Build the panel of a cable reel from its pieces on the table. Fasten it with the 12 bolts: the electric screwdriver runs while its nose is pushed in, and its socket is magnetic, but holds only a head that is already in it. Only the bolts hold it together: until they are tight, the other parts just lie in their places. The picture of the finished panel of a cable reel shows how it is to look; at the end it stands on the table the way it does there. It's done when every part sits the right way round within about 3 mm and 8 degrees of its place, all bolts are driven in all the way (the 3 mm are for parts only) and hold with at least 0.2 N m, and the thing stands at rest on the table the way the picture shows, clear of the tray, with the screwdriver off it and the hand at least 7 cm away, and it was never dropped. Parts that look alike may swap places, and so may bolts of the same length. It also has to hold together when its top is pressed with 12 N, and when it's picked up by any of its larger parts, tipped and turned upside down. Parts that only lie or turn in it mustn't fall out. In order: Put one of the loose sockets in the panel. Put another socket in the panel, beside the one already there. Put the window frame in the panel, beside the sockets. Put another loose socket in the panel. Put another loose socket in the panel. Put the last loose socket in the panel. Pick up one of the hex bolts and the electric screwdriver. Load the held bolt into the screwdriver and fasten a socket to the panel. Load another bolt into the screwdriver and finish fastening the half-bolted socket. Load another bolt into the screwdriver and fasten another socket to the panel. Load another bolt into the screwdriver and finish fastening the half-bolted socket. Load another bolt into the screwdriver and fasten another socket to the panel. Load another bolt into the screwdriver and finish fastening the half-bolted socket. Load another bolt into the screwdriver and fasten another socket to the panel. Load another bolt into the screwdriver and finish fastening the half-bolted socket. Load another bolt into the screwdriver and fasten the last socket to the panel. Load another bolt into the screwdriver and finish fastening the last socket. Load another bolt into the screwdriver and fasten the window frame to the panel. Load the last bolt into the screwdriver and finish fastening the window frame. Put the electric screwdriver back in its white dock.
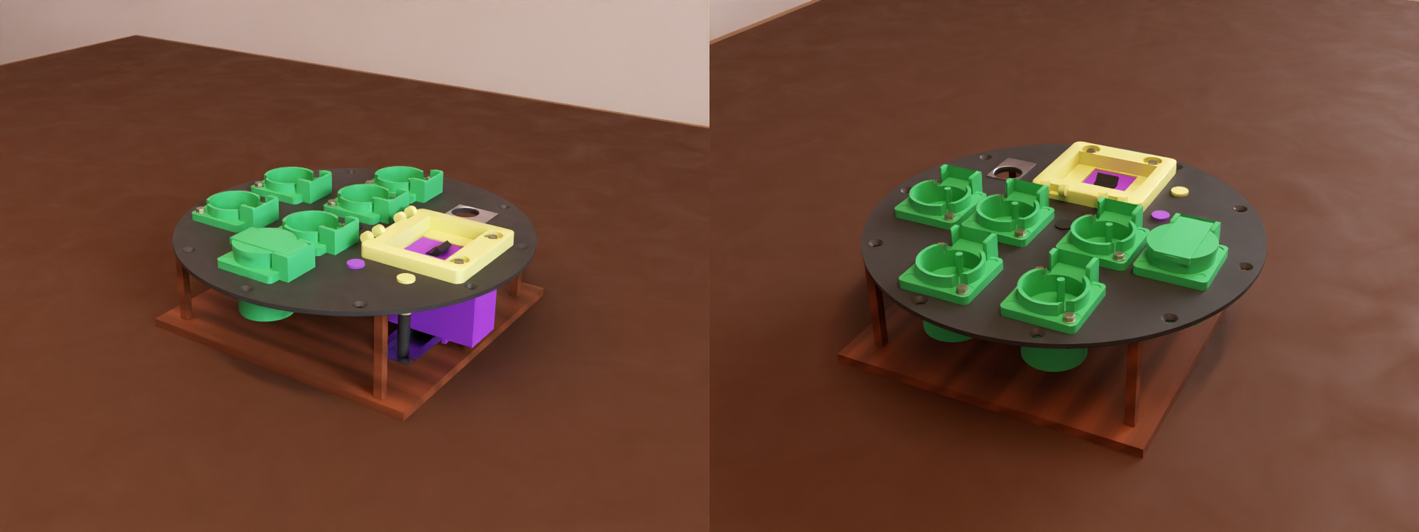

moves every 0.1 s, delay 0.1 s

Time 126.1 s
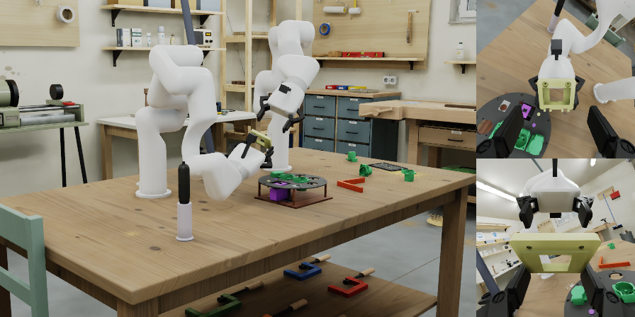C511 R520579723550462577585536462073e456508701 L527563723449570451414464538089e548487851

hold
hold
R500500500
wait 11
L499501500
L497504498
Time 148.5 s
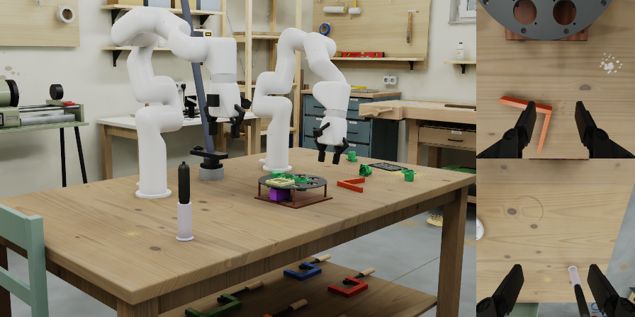C511 R489566677500600500570500429089e416488754 L586603775484597483430500571058e563490868

L530503533498500502500
L531504534498499503500
L530503532498500503500e504508522
L530502532498500503500
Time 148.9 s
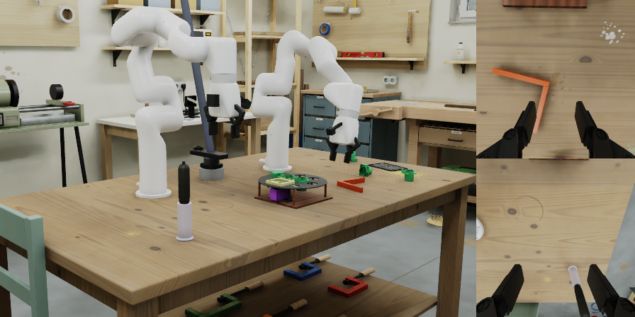C511 R489566677500600500570500429089e416488754 L599604790480596480430500571058e565493880

L530502532498499503500
L529503532498500502500
L530502533498500502500
L530503534498499503500
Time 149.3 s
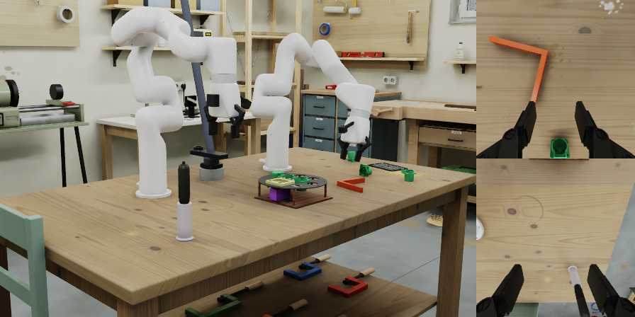C511 R489566677500600500570500429089e416488754 L612605803476594476430500571058e566497888

L530503533498499503500
L529503533497500503500
L529502532497500502500
L525502528498500502500
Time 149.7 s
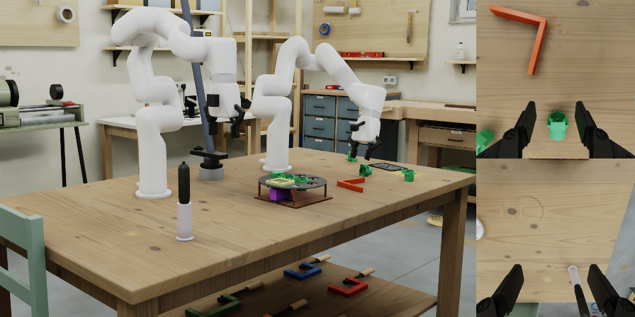C511 R489566677500600500570500429089e416488754 L625606818472592472429500571058e567500894

L521501523499500502500
L515501517
L511501511500500501500
L505500505
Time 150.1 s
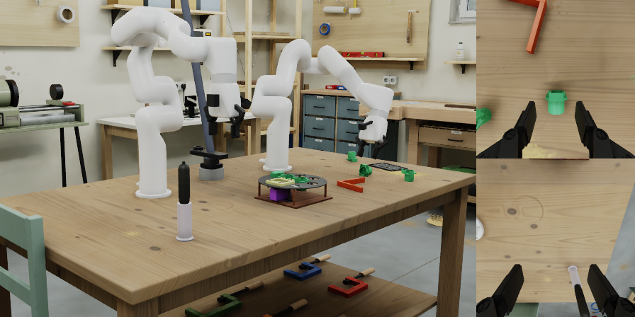C511 R489566677500600500570500429089e416488754 L633607827470591470429500571058e570504897

hold
hold
hold
hold
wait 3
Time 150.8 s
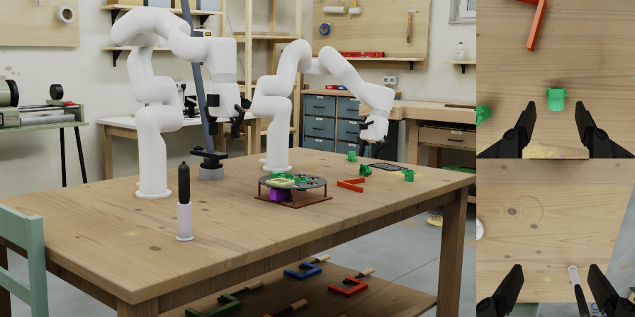C511 R489566677500600500570500429089e416488754 L634607827470591470429500571058e571504898

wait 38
L500502500
L501506501
L501512502
L501519503
L500524503
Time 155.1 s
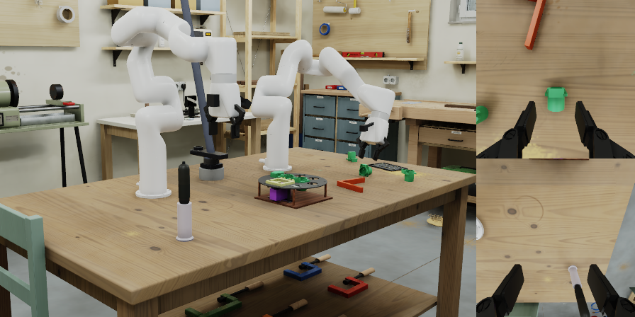C511 R489566677500600500570500429089e416488754 L634609828470591470429500571058e572505898

L499524501
L499521499
L500516499
L501510500
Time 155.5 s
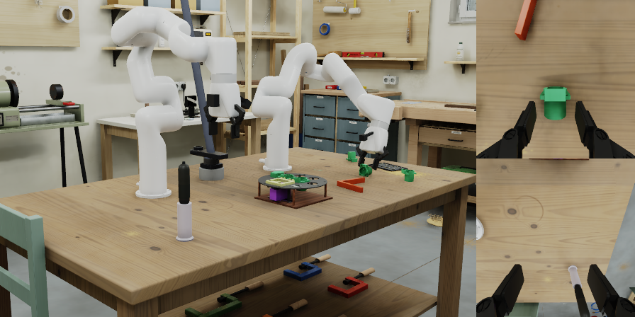C511 R489566677500600500570500429089e416488754 L634619828469590470429499571058e577509899

L501506500
hold
hold
L500500500500500500460
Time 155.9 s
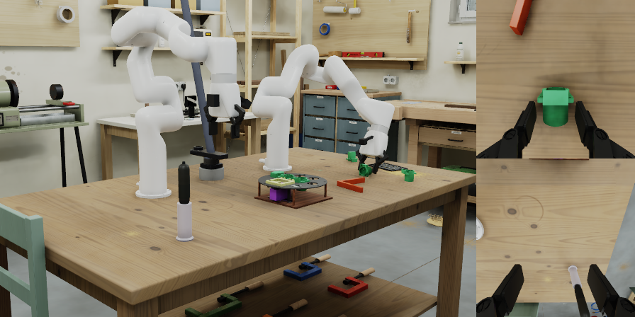C511 R489566677500600500570500429089e416488754 L634623828470590470429500571058e579510899

L500500500500500500460
L500500500500500500460
hold
L500500500500500500460
L500500500500500500460
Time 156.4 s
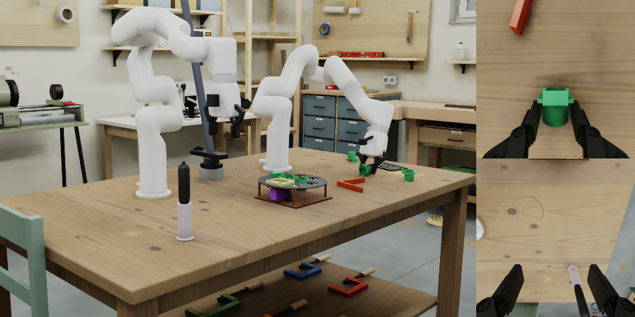C511 R489566677500600500570500429089e416488754 L634623828470590470429500571042e579510899

L500500500500500500490
L500500500500500500490
L500500500500500500490
hold
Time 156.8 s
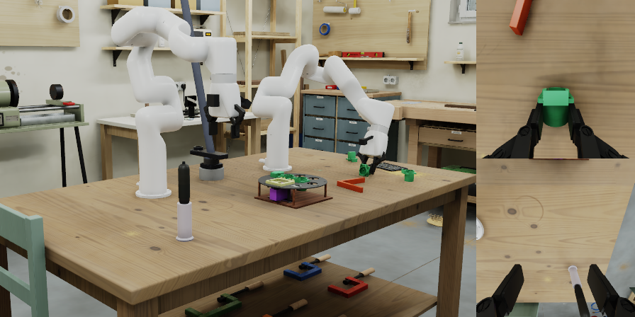C511 R489566677500600500570500429089e416488754 L634623828470590470429500570035e579510899

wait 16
R501500501 L500499500
R504500503501499499500 L500496500
R508501507502497498500 L500491500
R512501512503495498500 L498486498500501501500
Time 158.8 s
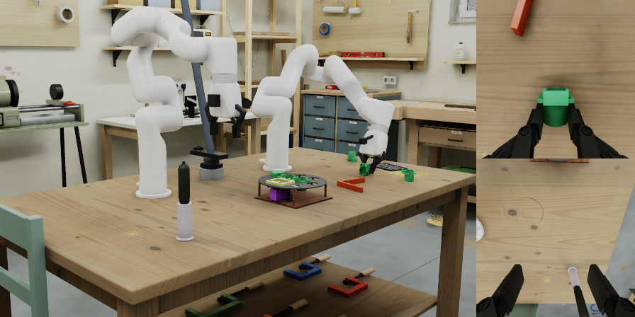C511 R490566678501600501571500429089e416488754 L634621828470590470429500570034e579510899

R517500517504493497477 L494483494500501503500
R523499522504492495500 L489480489499500505500
R526498526505491494500 L483478484499500508500
R527498527506490494500 L478481479500500512500e504497493
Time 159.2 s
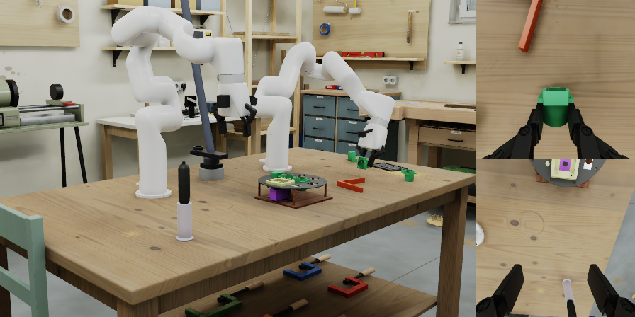C511 R499566686506600506578499437087e416488753 L631614825465589470429497571034e576508899

R528498526507489493500 L473482473500500515500
R528499526507489493500 L469483470499500516500
R528498526507490493500 L468483470499500516500
R528498527506490494500 L468482469499501516500
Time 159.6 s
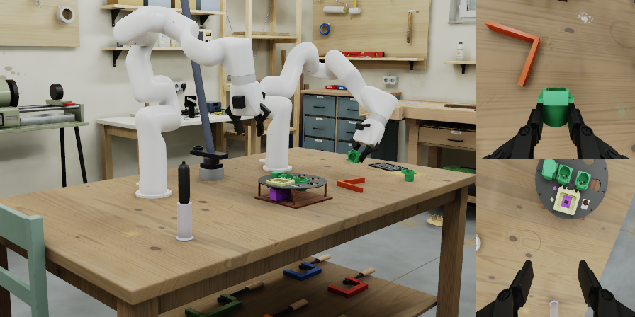C511 R511565698514598517587497451066e417487750 L618606814448579469432482571034e578508896

R528499527506490494500 L468482470499501517500
R528499527507490493500 L467483471499500517500e515507493
R527499527507490493500 L468484471499500516500
R526498527506490493500 L469483470499500516500
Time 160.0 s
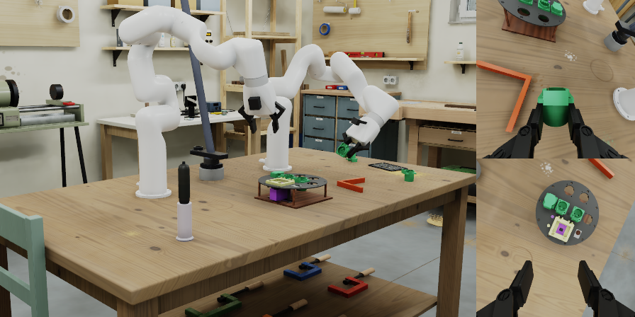C511 R523565709519594529593493464066e421487747 L604598801430564469438467571034e585511894

R526498528506489494500 L470482469499500516500
R527498527506489494500 L469481468499500516500
R527500528507490493500 L468481468499500517500
R527499526507491493500 L469482469499500516500
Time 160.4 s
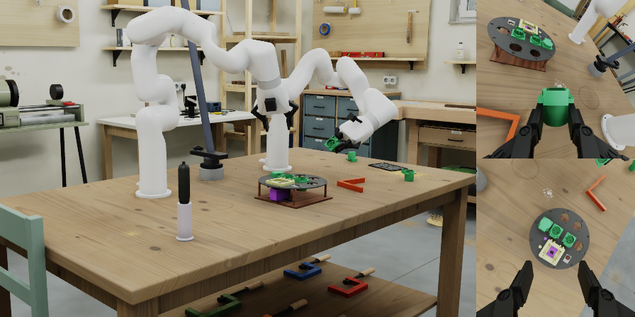C511 R534564722521589540597487478066e427487743 L590590787417546469448454572034e592515890

R527499527506490494500 L469482470499500516500e517513489
R528499529506489493500 L468482470499500516500
R528499529506489493500 L469484473499499515500
R527499528507490494500 L473487477499499513500
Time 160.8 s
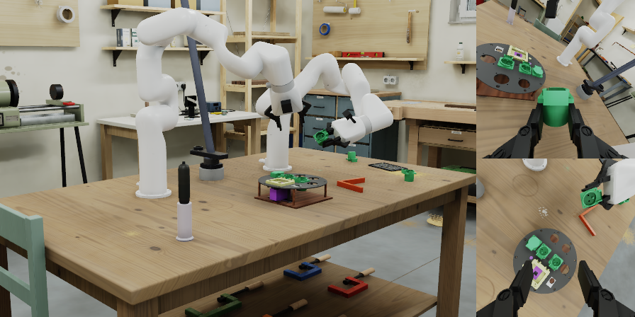C511 R546564733522583552597479492066e435487740 L577582774408525469461444572034e600521885

R526497526506491494500 L481490483499499510500
R525498525506490494500 L487492487500499507500
R524497524506490493500 L492495492500499504500
R519499519505493495500 L497498496
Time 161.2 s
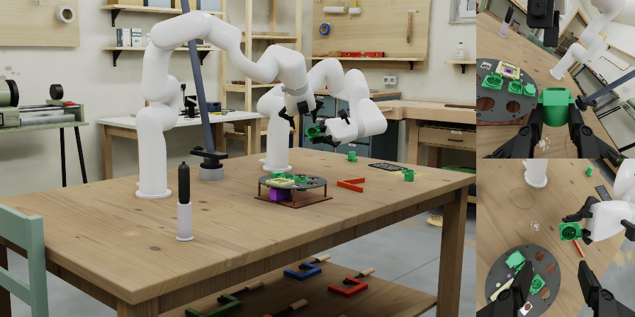C511 R558563745520576562595471505066e445490736 L569578767406512468468439572034e604527882

R516500517504494496500
R511500512503496497500
R507499506502498498500
hold
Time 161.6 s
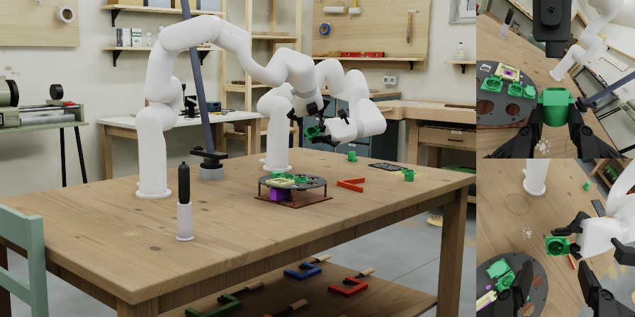C511 R564562751519571567593465510066e451492734 L569578767406512468468439572034e605527882

hold
R500500500
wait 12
R500501501
R501503504
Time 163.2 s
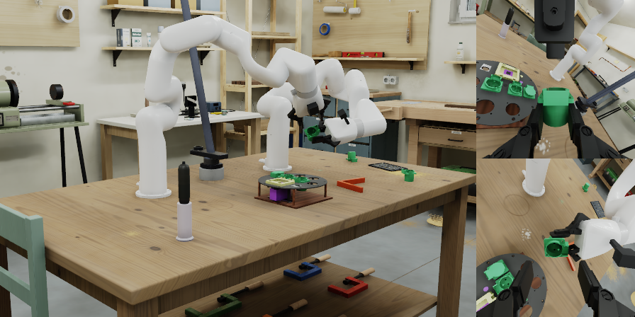C511 R564562752519571568593465511066e452492734 L569578767406512468468439572034e605527882

R502507508500500499500
R503511512501500499500
R503513513501500499500
R503512512
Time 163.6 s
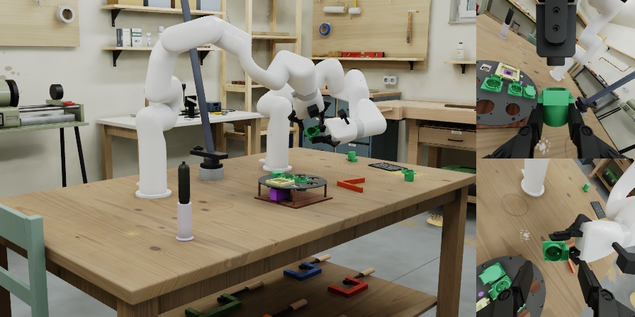C511 R565565755520570568593464510066e452493734 L569578767406512468468439572034e605527882

R504510510
R503508508
R502506507
R501503505
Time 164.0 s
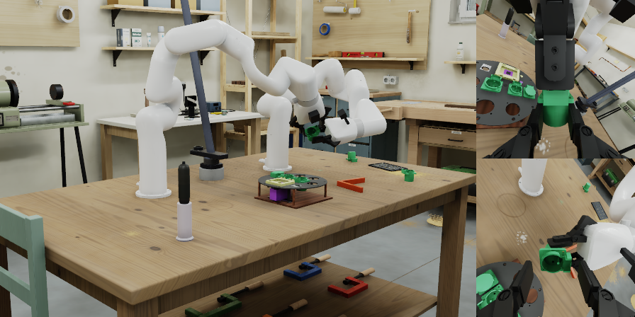C511 R566570759520570568593464510066e454493735 L569578767406512468468439572034e605527882

R501503502
hold
hold
R500500500500500499460
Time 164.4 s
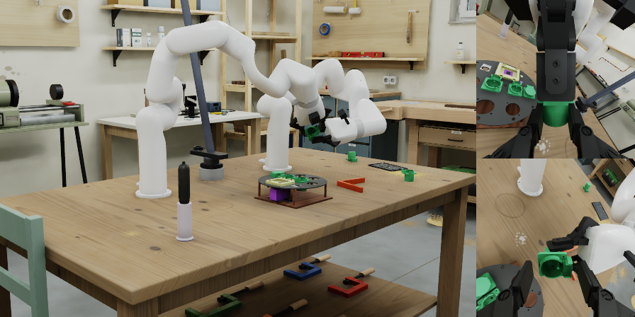C511 R567571760520570568592463510066e455494735 L569578767406512468468439572034e605527882

R500500500500500500460
R500500500500500500460
hold
R500500500500500500460
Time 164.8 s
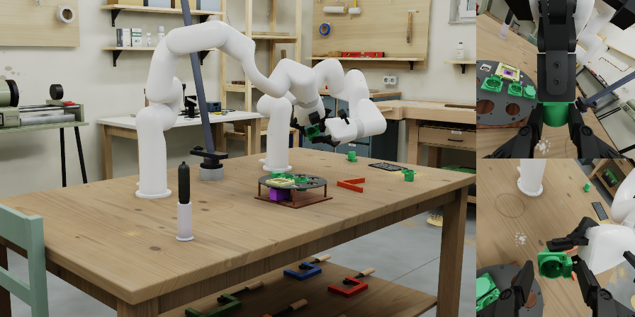C511 R567571760520570568592463510060e455494735 L569578767406512468468439572034e605527882

R500500500500500500460
R500500500500500500490
R500500500500500500490
R500500500500500500490
